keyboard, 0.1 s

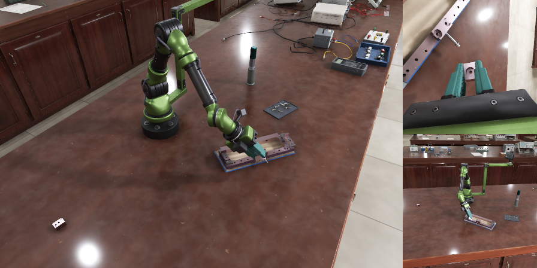R 184 700 740, 67 75 1, 72 -64 -28, 21. Camera 1572, -1 63 77, 100 2 0

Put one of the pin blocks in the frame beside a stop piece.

> d9 w6 i4 e2 x21
